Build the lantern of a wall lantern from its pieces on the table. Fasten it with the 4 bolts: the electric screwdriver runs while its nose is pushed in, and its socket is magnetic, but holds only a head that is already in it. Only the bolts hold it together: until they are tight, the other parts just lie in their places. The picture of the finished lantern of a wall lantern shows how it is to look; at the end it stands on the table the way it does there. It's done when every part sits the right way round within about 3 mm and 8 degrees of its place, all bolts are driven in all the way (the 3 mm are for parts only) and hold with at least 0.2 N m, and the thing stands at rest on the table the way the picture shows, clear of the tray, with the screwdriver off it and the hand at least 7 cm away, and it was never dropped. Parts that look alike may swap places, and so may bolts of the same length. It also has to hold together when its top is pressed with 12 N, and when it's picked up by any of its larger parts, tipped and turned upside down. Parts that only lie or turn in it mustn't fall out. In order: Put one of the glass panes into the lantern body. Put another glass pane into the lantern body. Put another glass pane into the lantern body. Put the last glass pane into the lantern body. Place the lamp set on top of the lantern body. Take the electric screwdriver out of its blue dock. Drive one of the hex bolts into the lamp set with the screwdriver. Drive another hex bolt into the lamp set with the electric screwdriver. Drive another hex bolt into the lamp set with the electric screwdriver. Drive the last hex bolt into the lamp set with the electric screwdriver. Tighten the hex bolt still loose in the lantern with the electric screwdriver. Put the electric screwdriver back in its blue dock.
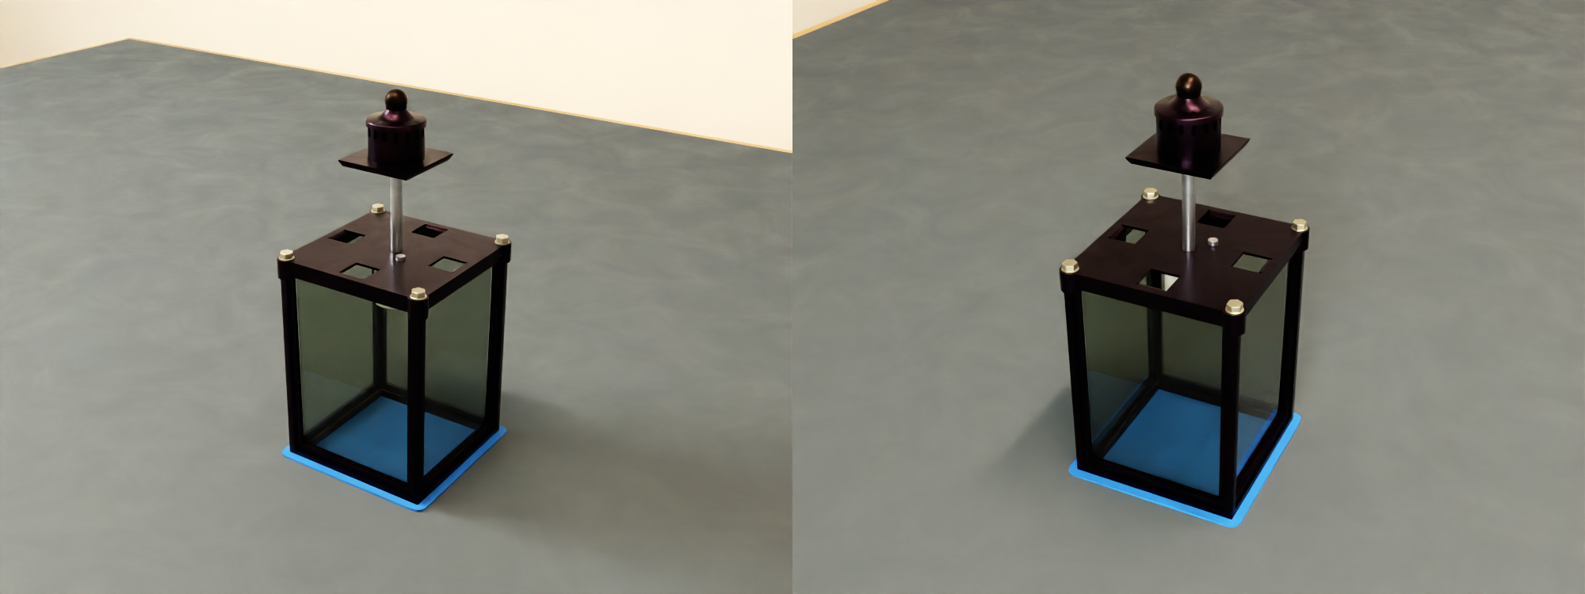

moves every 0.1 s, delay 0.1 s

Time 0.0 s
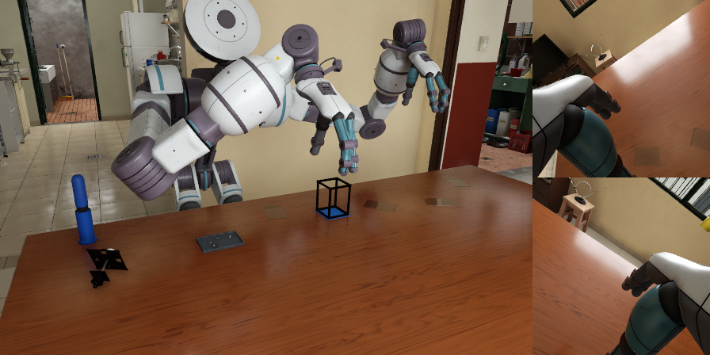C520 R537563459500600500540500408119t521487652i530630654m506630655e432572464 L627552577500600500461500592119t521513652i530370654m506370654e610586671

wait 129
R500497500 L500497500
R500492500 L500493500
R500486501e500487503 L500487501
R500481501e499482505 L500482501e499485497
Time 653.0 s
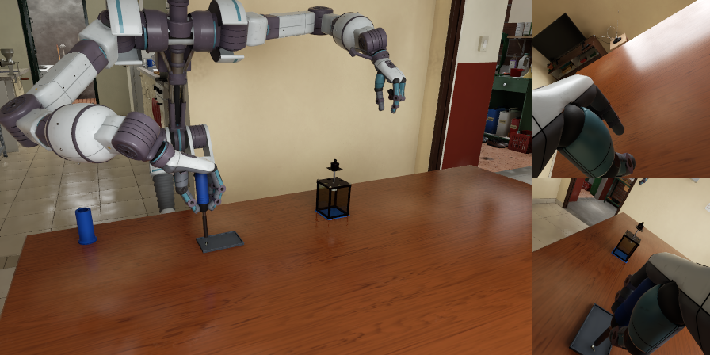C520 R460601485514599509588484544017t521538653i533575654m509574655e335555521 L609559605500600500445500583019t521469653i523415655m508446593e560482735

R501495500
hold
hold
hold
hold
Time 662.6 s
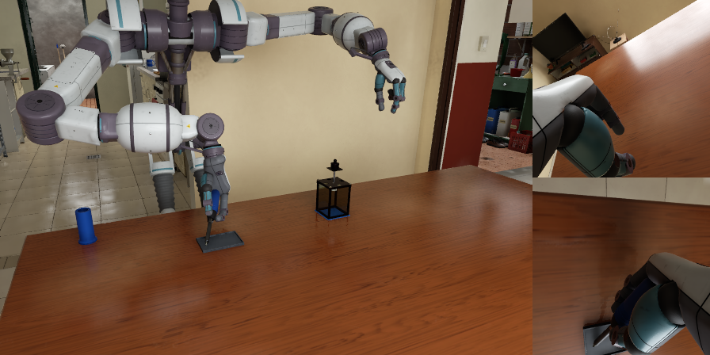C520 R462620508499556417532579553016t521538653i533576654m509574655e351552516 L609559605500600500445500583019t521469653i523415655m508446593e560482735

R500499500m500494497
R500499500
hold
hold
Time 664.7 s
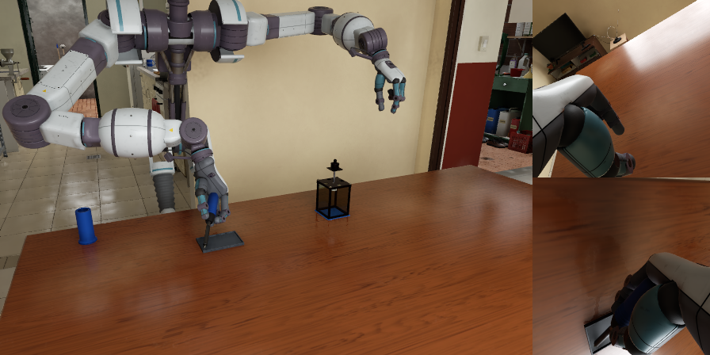C520 R461620504504554416560566545017t520538653i533575654m509574654e337557522 L609559605500600500445500583019t521469653i523415655m508446593e560482735

R499500496499504490500
R498500497500501492500
R495500497500498494500
R494500497500497495500
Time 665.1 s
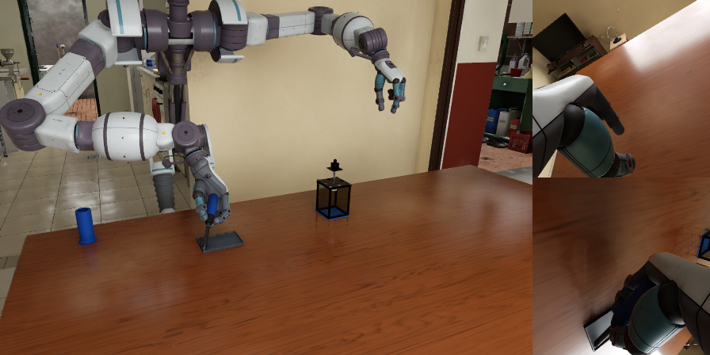C520 R461620502506553415572557541017t520538653i533575654m509574654e331559526 L609559605500600500445500583019t521469653i523415655m508446593e560482735

R496500497500498494500
R498500496500500494500
R500500496
R500500496
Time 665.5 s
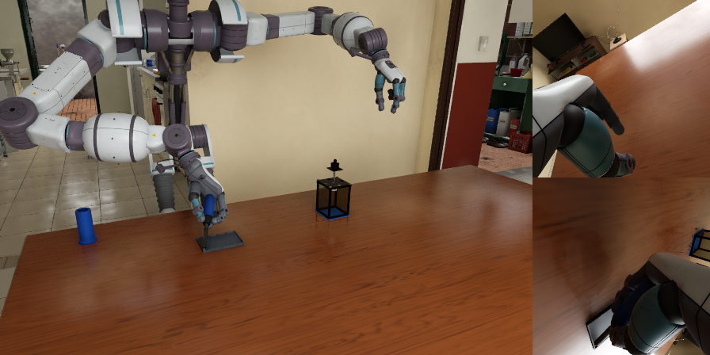C520 R460620501512552416575551542017t520538653i533575654m509574654e325559528 L609559605500600500445500583019t521469653i523415655m508446593e560482735

R500500496
hold
hold
R500501497
hold
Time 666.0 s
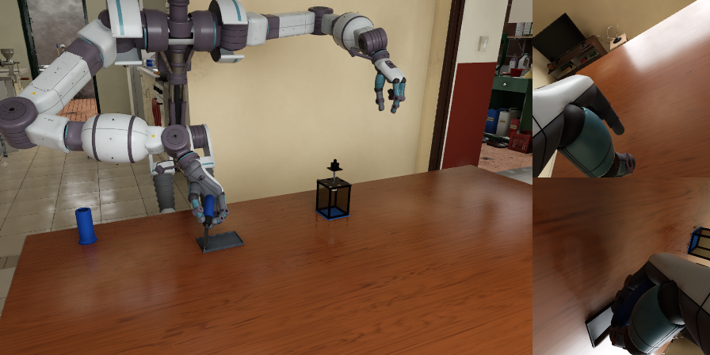C520 R460620500512552416575550542016t520538653i533575654m509574654e325559528 L609559606500600500445500583019t521469653i523415655m508446593e560482735

hold
hold
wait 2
R499500498501499504500t504521493
R499500498501496510500
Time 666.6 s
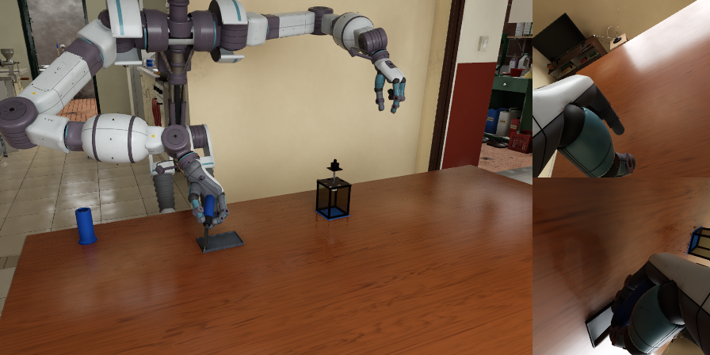C520 R460620500512552416575550542016t521538653i533575654m509574654e325559528 L609559606500600500445500583019t521469653i523415655m508446593e560482735

R500500497500493515500
R501501497500492518500i497484494
R501500497500492519500t504520494
R501500498501492519500e529484480
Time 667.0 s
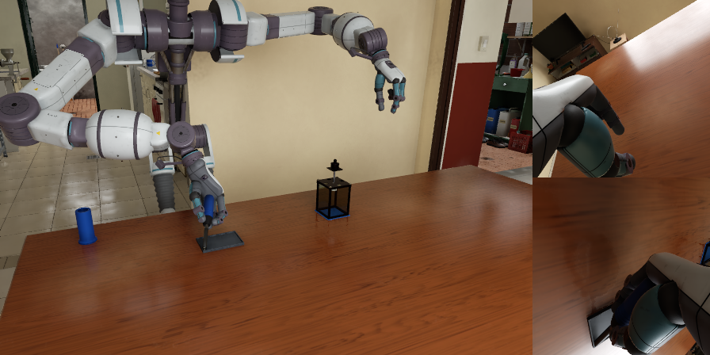C520 R460620500511553416565560547016t521538653i533576654m509574654e331555523 L609559605500600500445500583019t521469653i523415655m508446593e560482735

R501500498501492519500
R501500497501492519500
R501500497501492519500
R501500497500492520500
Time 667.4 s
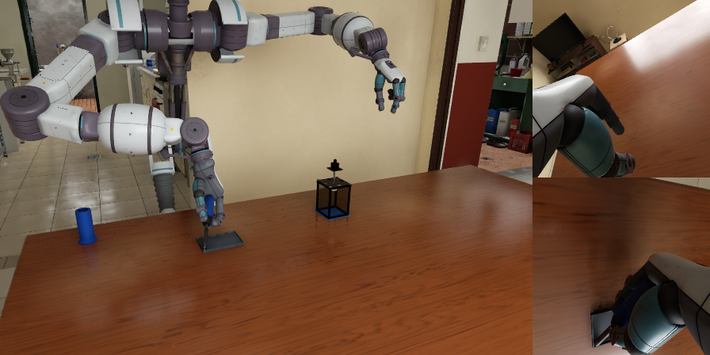C520 R460620500507555417539575553017t521538653i533576654m509574654e341549516 L609559605500600500445500583019t521469653i523415655m508446593e560482735

R501500498500492520500
R501501498501492520500
R501500498501493519500
R501501498500492519500i498485495
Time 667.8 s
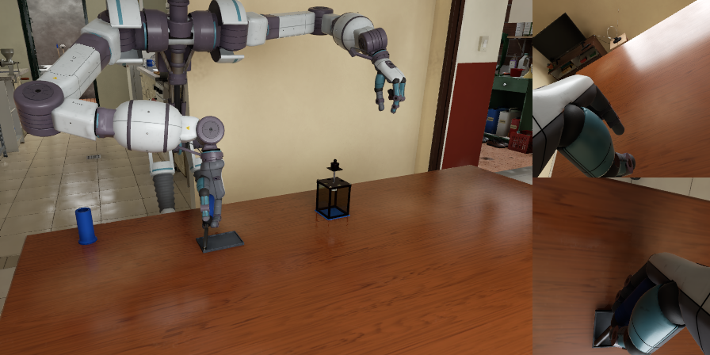C520 R460620500502556417512582556017t521538653i533576654m509574654e353545511 L609559605500600500445500583019t521469653i523415655m508446593e560482735

R501501498500492519500
R501501498500492519500
R501500498501495513500
R500500498501500504500
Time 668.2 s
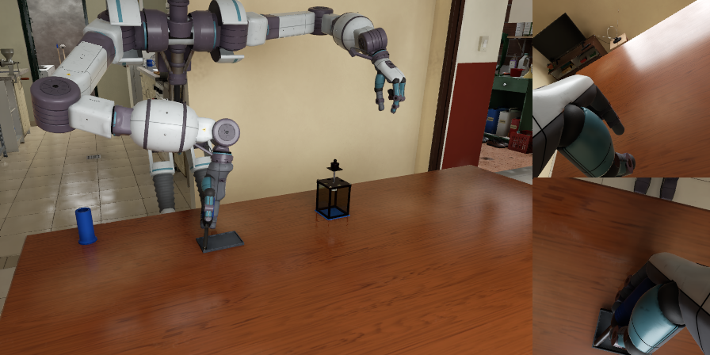C520 R460620500498556417485582555017t521538653i533576654m509574654e365542509 L609559606500600500445500583019t521469653i523415655m508446593e560482735

R499500498500504494500
R498500498500507487500
R498500498500508483500
R498500497500508482500e469504505
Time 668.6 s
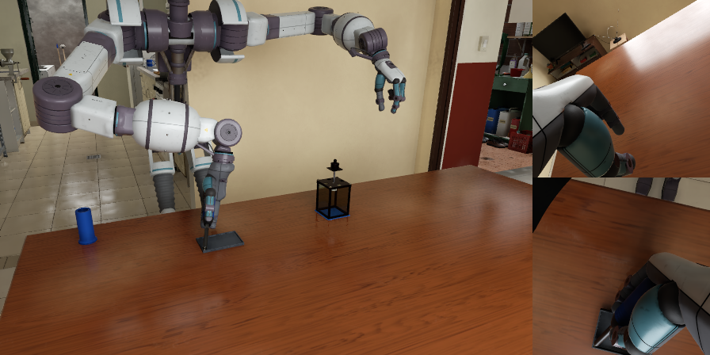C520 R461620500497556417486582555017t521538653i533576654m509574654e364543509 L609559605500600500445500583019t521469653i523415655m508446593e560482735

R499500498500508482500
R498500500501507484500
R499499501501505489500
R500498503500503494500
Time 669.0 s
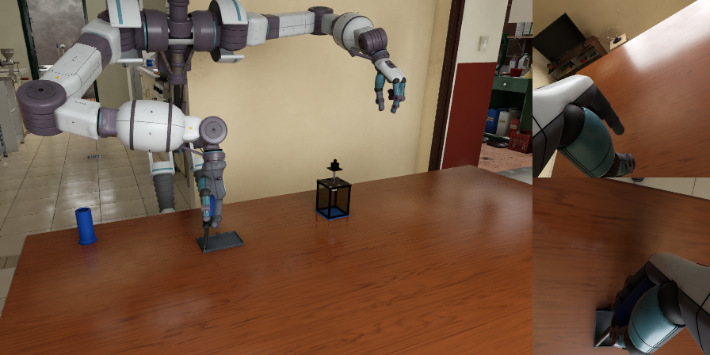C520 R460620499502556417515582556017t521538653i533576654m509574654e353545512 L609559605500600500445500583019t521469653i523415655m508446593e560482735

R500497506500501498500
R500495510
R500493512
R501493512
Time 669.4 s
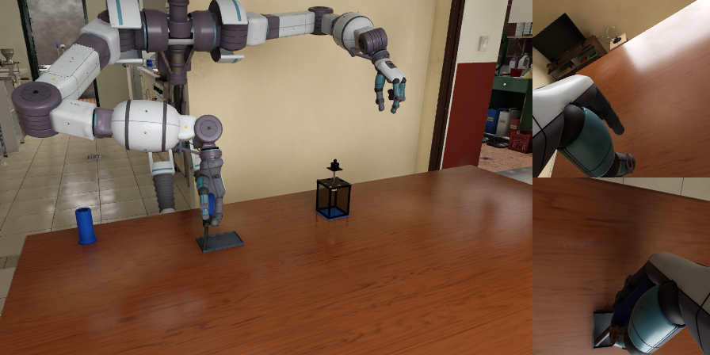C520 R460619501503556417521580556017t521538653i533576654m509574654e350546513 L609559605500600500445500583019t521469653i523415655m508446593e560482735

R500495508
hold
Rt503521493
hold
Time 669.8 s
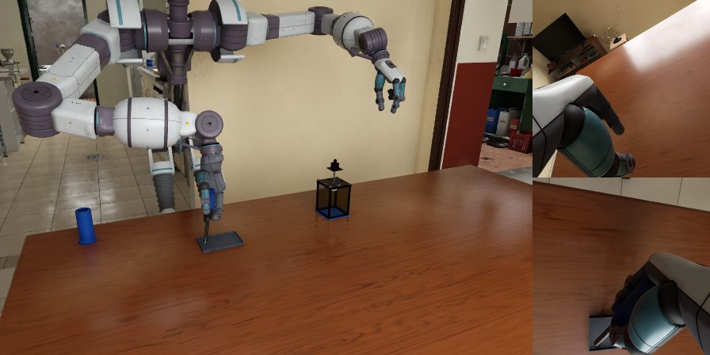C520 R460617505503556417521580556017t521538653i533576654m509574654e351546512 L609559605500600500445500583019t521469653i523415655m508446593e560482735

hold
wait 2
Ri498484494
hold
hold
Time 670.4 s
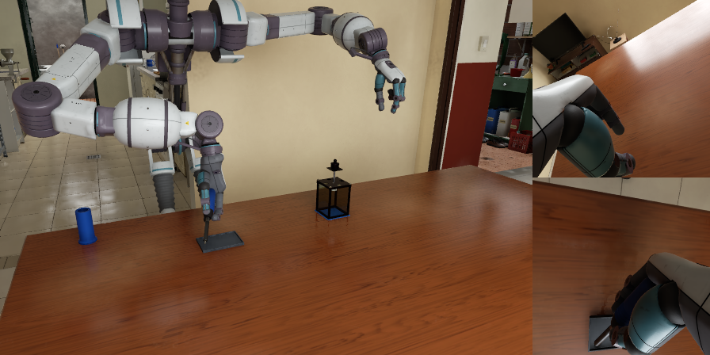C520 R460617505503556417521580556017t521538653i533576654m509574654e351546512 L609559605500600500445500583019t521469653i523415655m508446593e560482735

hold
hold
hold
hold
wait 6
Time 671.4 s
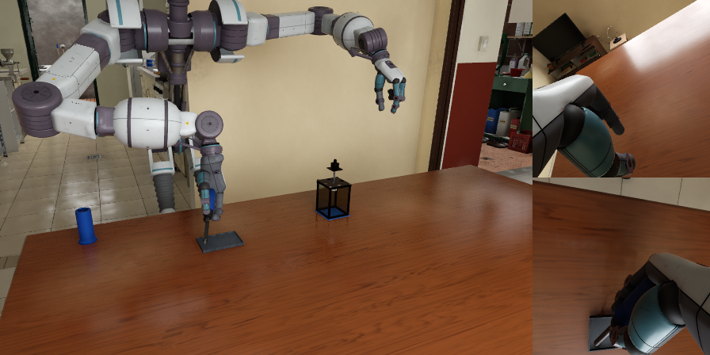C520 R460617505503556417521580556017t521538653i533576654m509574654e351546512 L609559605500600500445500583019t521469653i523415655m508446593e560482735

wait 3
Rm500494498
hold
hold
Rt503520494
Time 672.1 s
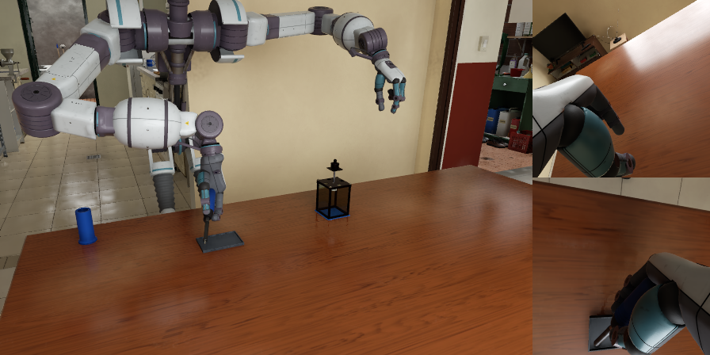C520 R460617505503556417521580556017t521538653i533576654m509574655e351546512 L609559605500600500445500583019t521469653i523415655m508446593e560482735

hold
hold
hold
hold
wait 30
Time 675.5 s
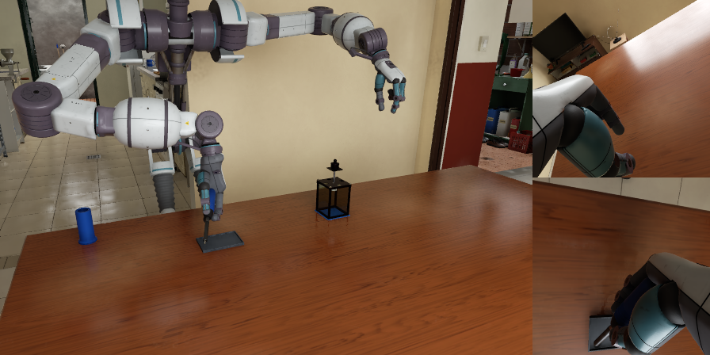C520 R460617505503556417521580556017t521538653i533576654m509574655e351546512 L609559605500600500445500583019t521469653i523415655m508446593e560482735

hold
hold
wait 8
Rt504520494
R500498501
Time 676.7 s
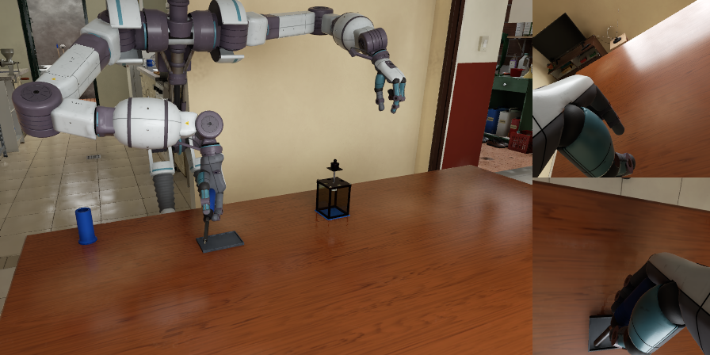C520 R460617505503556417521580556017t521538653i533576654m509574655e351546512 L609559605500600500445500583019t521469653i523415655m508446593e560482735

R500495501
R501490502501501499500
R503486504502503498500
R507480507505506496500
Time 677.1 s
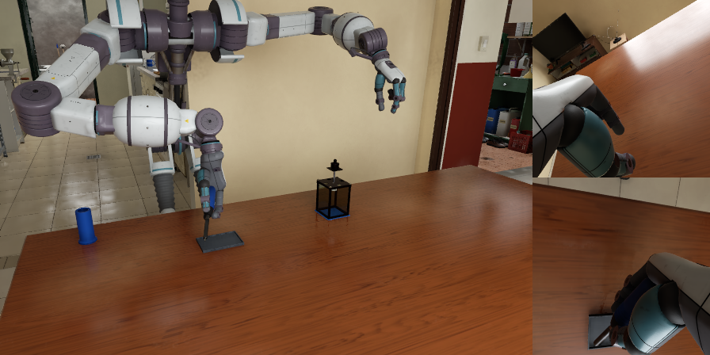C520 R460616505503557418521580556017t521538653i533576654m509574655e351546512 L609559605500600500445500583019t521469653i523415655m508446593e560482735

R513476510508509494500
R521471513512512492500
R528471517514514491500
R535470520514515490500e524502498
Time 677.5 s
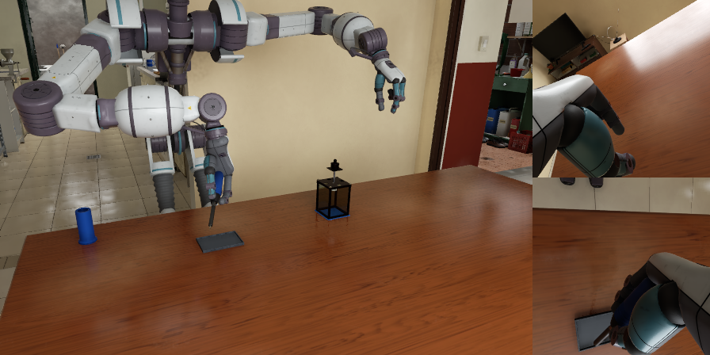C520 R466605510497567426536570562017t521538653i533576654m509574655e353545512 L609559605500600500445500583019t521469653i523415655m508446593e560482735

R541472522514514490500
R544474522512513491500t503520494
R544478524512512491500
R545479525511511492500
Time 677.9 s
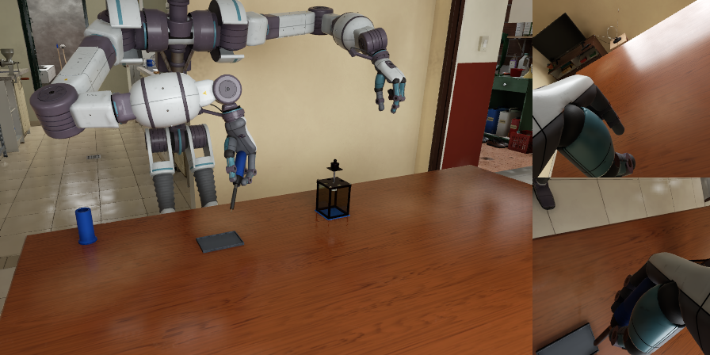C520 R482595520493580440556552564017t521538653i533576654m509574655e364547511 L609559605500600500445500583019t521469653i523415655m508446593e560482735

R545480524510510492500
R546480525509509492500
R547481525509509492500
R547480525510509493500
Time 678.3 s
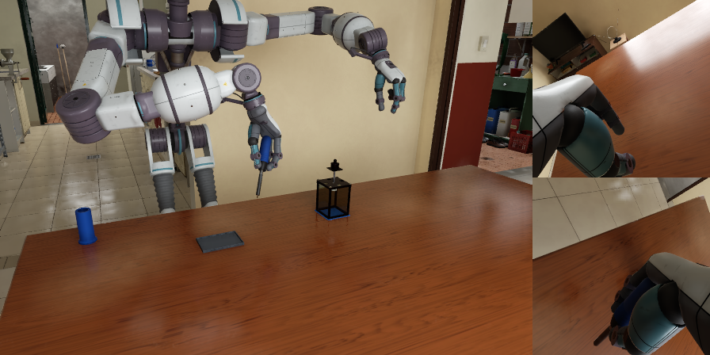C520 R501588531494588454570537561017t521538653i533576654m509574655e379551514 L609559605500600500445500583019t521469653i523415655m508446593e560482735

R546481523510510493500
R546481522510510492500m499493497e535504509
R546482521510510492500
R547482520511510492500
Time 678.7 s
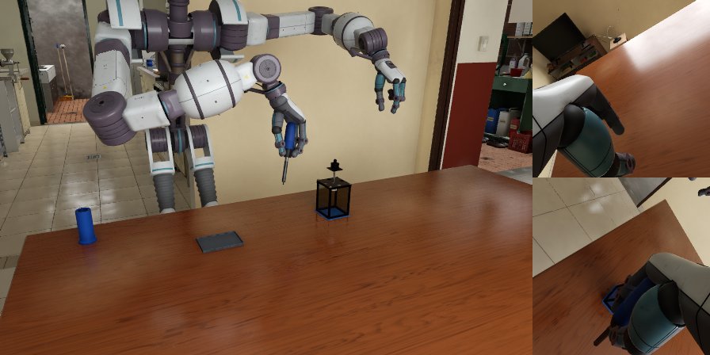C520 R519581541497595468581521555017t521538653i533576654m509574655e395553518 L609559605500600500445500583019t521469653i523415655m508446593e560482735

R547483519512511492500
R548485516513512491500
R549488512514513490500
R546493507515513490500
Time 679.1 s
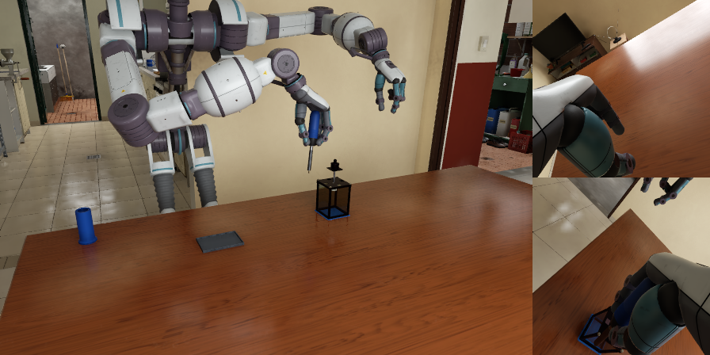C520 R536575548502598482589507545017t521538653i533575654m509574655e409556524 L609559605500600500445500583019t521469653i523415655m508446593e560482735

R541498503514513491500m500494497
R531503498512511492500
R522507495509508494500
R512508495505505496500
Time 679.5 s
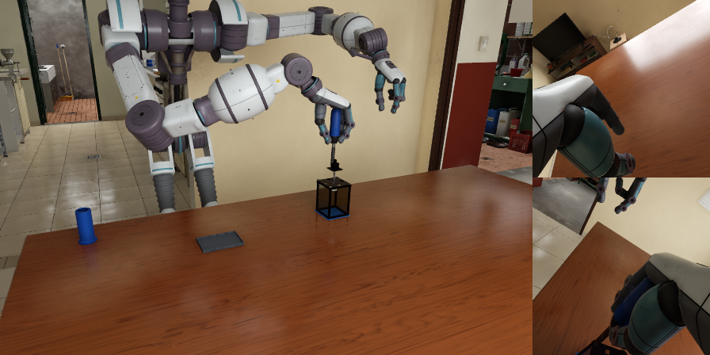C520 R554574551512599503596488527017t521538653i533575654m509574655e418561532 L609559605500600500445500583019t521469653i523415655m508446593e560482735

R506506497502503497500
hold
hold
hold
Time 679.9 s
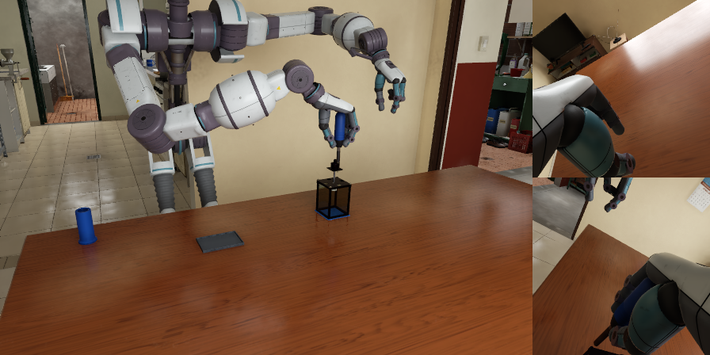C520 R557576550515599506596484523017t521538653i533575654m509574655e418564534 L609559605500600500445500583019t521469653i523415655m508446593e560482735

hold
R500500500
hold
Rt502520494
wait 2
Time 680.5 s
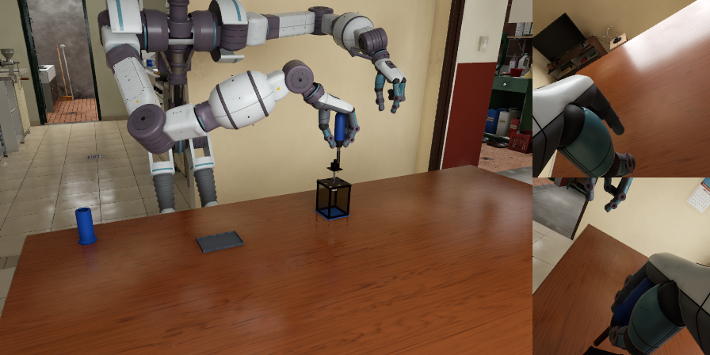C520 R557577550515599506596484523017t521538653i533575654m509574655e418564534 L609559605500600500445500583019t521469653i523415655m508446593e560482735

hold
hold
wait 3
Rt503520494
hold
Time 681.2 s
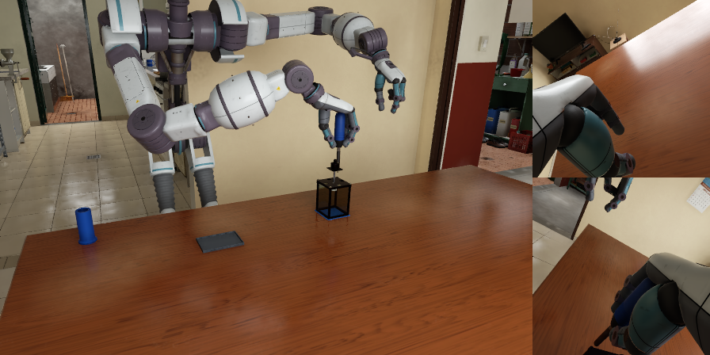C520 R557576550515599506596484523017t521538653i533575654m509574655e418564534 L609559605500600500445500583019t521469653i523415655m508446593e560482735

hold
hold
hold
hold
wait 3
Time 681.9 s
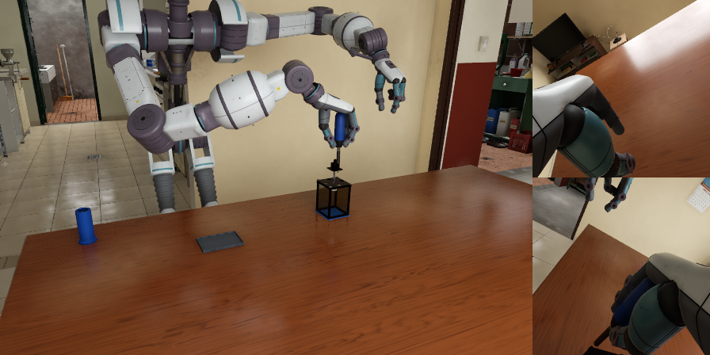C520 R557576550515599506596484523017t521538653i533575654m509574655e418564534 L609559605500600500445500583019t521469653i523415655m508446593e560482735

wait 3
R500501500
R500503500
R500505500
R500505500
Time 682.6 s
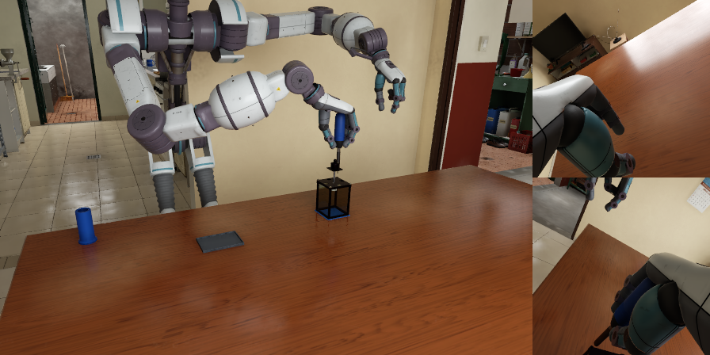C520 R557577550515599506596484523017t521538653i533575654m509574655e418565534 L609559605500600500445500583019t521469653i523415655m508446593e560482735

R500505499
R500504499
R500503499
R499502500
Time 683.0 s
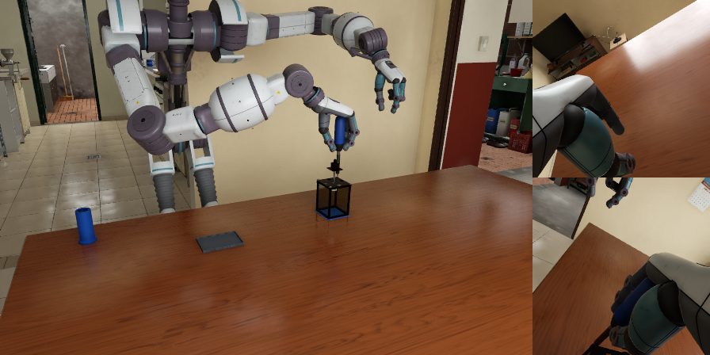C520 R557580550515599506596484523017t521538653i533575654m509574655e418565535 L609559605500600500445500583019t521469653i523415655m508446593e560482735

R499502500
R499502500
R500499500
hold
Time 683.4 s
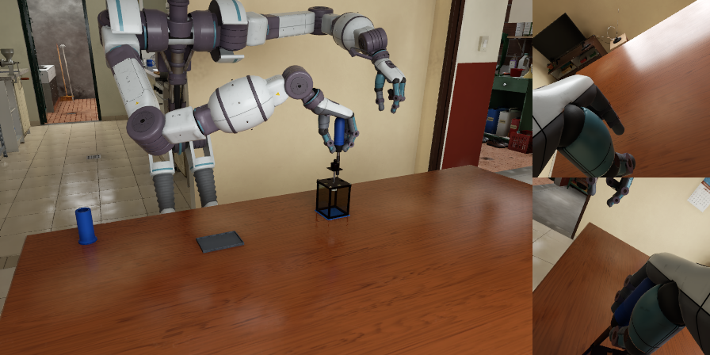C520 R557580550515599506596484523017t521538653i533575654m509574655e417566535 L609559605500600500445500583019t521469653i523415655m508446593e560482735

hold
R500499500
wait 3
R500500500
R500501500
hold
